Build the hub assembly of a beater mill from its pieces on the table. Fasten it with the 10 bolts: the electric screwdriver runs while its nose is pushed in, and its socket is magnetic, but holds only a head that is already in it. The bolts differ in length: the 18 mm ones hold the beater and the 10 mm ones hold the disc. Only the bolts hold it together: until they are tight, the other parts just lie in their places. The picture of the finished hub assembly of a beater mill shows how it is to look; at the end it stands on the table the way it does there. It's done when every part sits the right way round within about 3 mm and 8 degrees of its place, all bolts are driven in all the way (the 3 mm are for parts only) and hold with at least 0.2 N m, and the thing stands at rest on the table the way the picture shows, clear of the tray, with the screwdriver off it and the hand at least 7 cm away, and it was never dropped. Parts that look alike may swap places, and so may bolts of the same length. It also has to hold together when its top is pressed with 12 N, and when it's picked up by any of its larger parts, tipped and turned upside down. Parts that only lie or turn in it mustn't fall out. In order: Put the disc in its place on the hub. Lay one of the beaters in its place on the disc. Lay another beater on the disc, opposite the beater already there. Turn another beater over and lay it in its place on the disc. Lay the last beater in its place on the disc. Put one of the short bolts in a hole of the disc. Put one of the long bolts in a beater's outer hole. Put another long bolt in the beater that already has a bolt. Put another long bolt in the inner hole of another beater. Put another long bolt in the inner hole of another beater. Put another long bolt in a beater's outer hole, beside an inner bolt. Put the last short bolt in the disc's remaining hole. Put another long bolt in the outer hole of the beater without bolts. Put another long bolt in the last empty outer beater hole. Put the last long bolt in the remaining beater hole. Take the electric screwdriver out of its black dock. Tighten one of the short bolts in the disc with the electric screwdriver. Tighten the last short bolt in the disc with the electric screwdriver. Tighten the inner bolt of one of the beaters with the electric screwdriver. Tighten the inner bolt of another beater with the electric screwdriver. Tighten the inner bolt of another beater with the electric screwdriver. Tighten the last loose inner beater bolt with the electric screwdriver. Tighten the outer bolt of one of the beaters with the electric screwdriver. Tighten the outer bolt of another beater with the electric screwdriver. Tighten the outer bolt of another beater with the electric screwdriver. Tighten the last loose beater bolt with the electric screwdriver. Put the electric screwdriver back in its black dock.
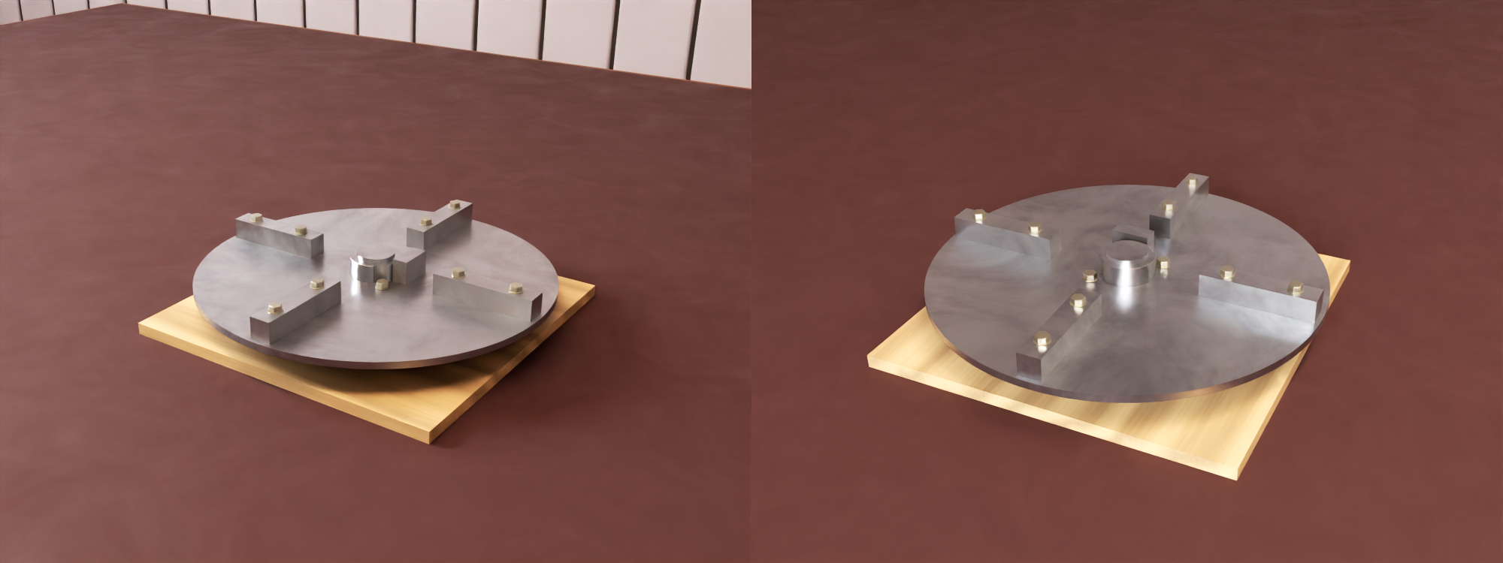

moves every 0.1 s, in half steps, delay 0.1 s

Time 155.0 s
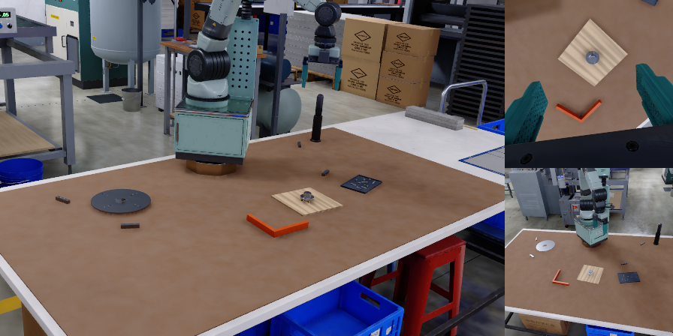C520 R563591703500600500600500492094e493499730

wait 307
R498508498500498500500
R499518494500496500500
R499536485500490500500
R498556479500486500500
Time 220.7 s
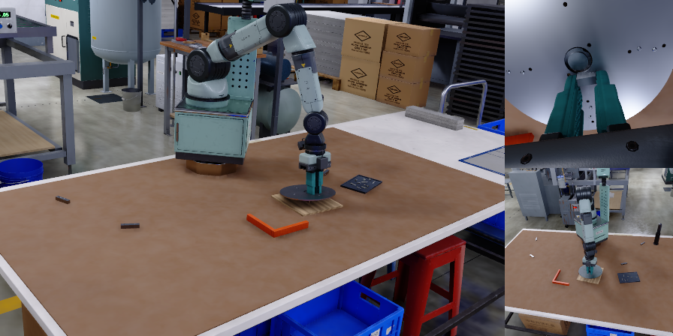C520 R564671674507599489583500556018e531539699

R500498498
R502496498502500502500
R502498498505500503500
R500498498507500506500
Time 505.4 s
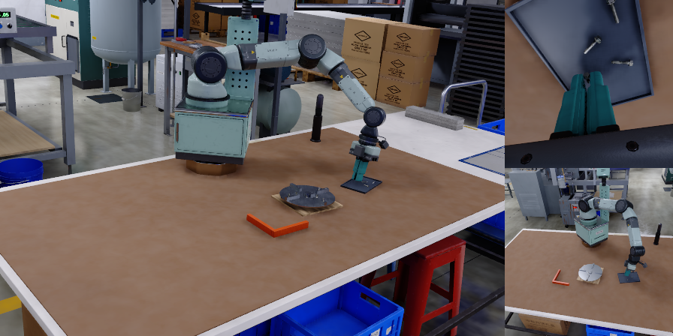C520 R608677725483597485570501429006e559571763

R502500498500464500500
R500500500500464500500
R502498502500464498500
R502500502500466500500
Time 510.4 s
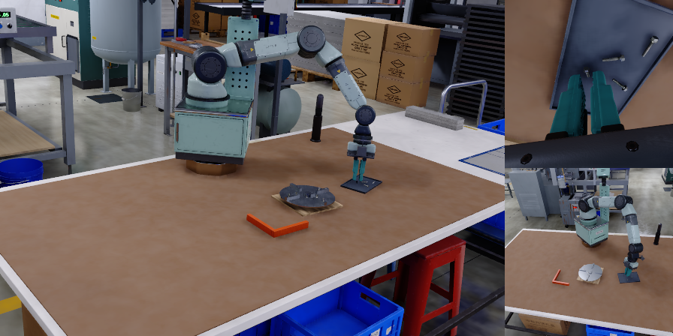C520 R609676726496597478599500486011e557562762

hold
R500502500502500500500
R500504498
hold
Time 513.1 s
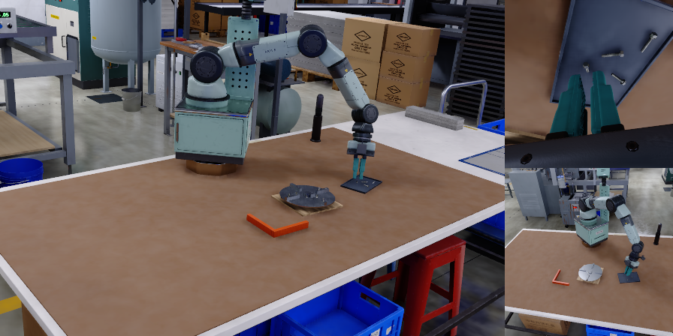C520 R609676725496594466599500486011e557559743

R500502502464500505500
R500500500467500503500
R500502502469500504500
R500504502469500504500
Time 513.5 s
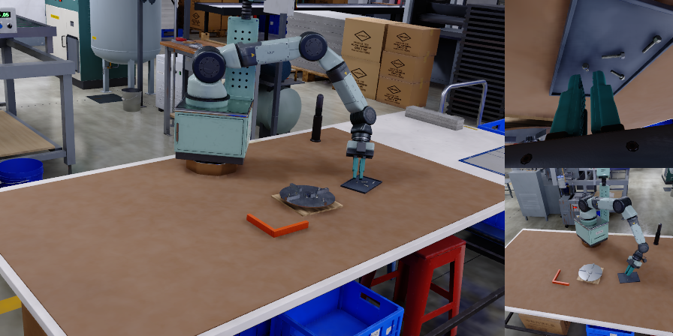C520 R609676725493583444599499486011e558565757

R502504502477500503500e502538529
R502506502485500501500
R500506500494500501500
R500506500
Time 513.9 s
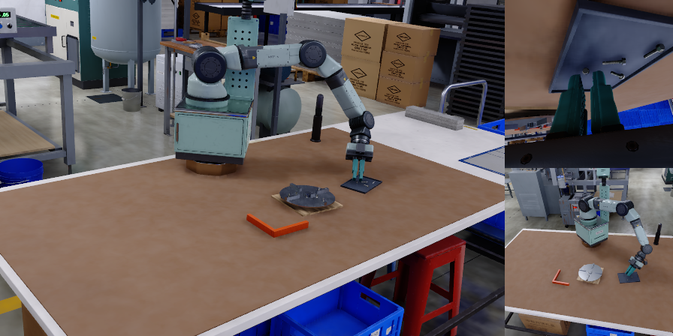C520 R609677726491573432599499486011e559573765

hold
R500504500
hold
R500502500
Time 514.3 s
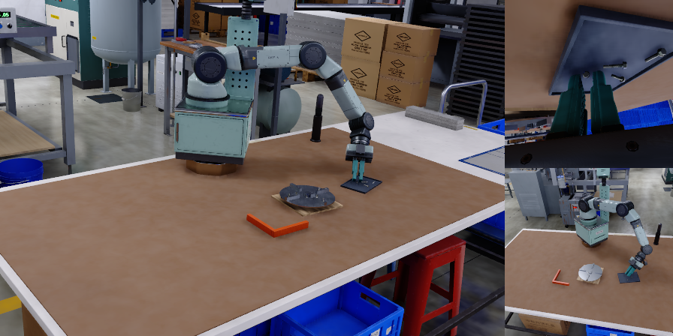C520 R609678726491573432599499486011e559574765

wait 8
R500500500500500500489
hold
hold
hold
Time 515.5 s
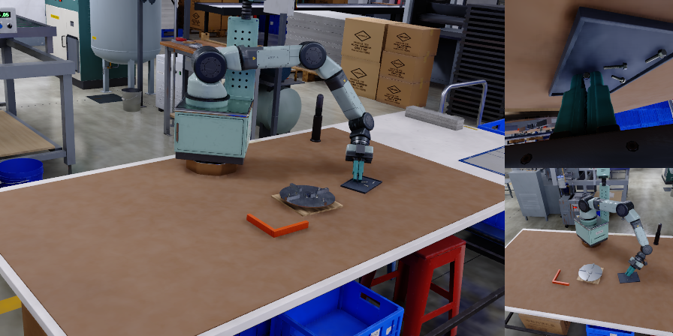C520 R609678726491573432599499486006e559575765

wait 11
R500496500
R500492500
R497482495504498499500
R492472490508496500500
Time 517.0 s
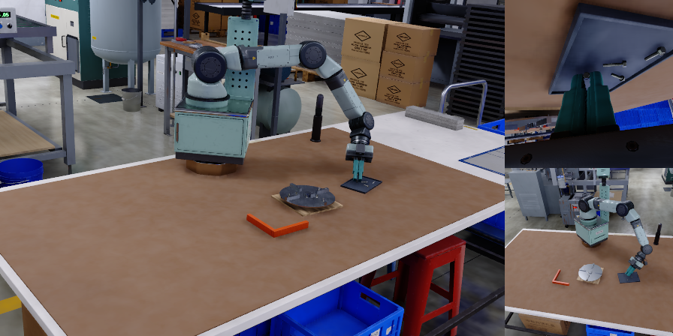C520 R609677726491573432599499486006e559574765

R487462481515492499500
R481458472523488498500
R476456467529484498500
R474458466533482499500
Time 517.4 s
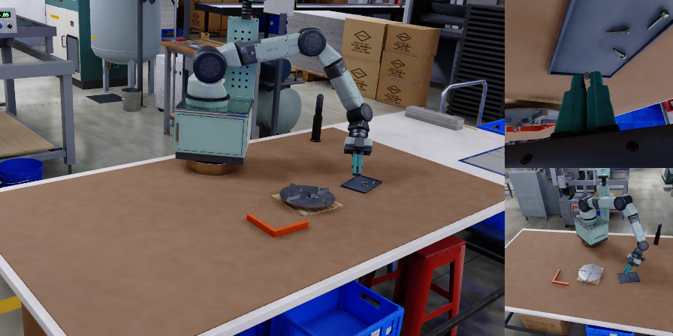C520 R606670722496580440600499492006e557560759

R475458464535482501500
R473458462535482501500
R473466464534484503500
R471472461536484503500e452460376
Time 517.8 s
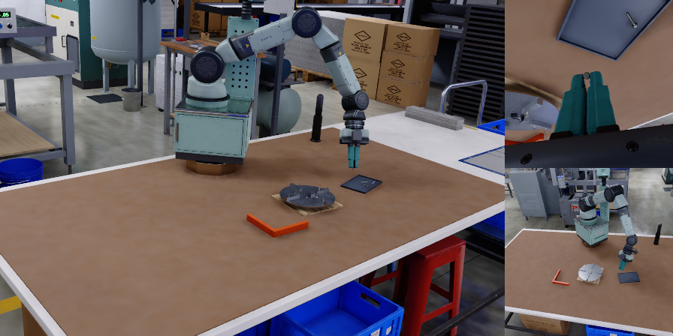C520 R601661715503592461600499506006e550542742

R473480464534482505500
R473486464534482505500
R474494468533482507500
R470498465535482509500
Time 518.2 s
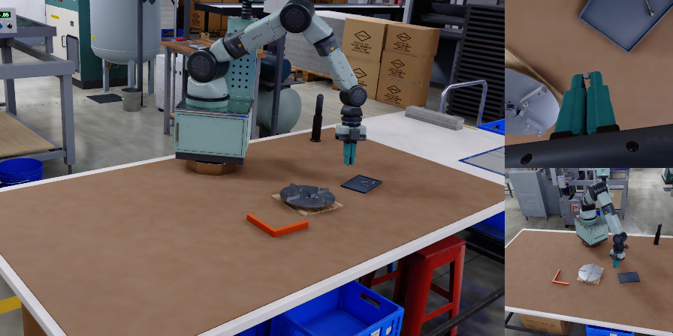C520 R595656707503599486598499519006e539536717

R472502468533482509500
R472504468533482509500
R471506470533482511500
R471508470532482513500
